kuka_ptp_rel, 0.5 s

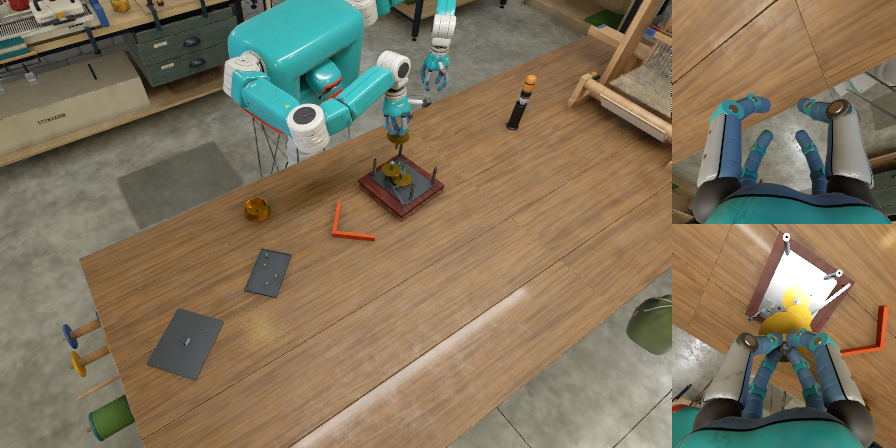R joints 90 32 -60 99 -94 95 19, 442 -21 986, 15 11 -98, -40 -90 -16, 10, tips 0 -11 123, 12 0 123, 0 12 123, -11 0 123. L joints 94 90 -91 132 -81 76 -31, 350 325 925, 1 1 -100, -1 -100 -1, 44, tips 0 28 123, 29 0 123, 0 -29 123, -29 0 123. Torso joints 382. Base. Camera 973 -928 1845, -40 47 -79, 76 66 0

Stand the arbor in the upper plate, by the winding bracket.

R: PTP_REL {A1 -0.58, A2 -4.07, A3 -2.74, A4 -3.51, A5 -3.41, A6 -3.38, A7 -9.96}
R: GRIP(0.0)
L: PTP_REL {A1 -0.07, A2 0.14, A3 -0.02, A4 0.00, A5 -0.01, A6 -0.07, A7 -0.16}
L: GRIP(43.2)
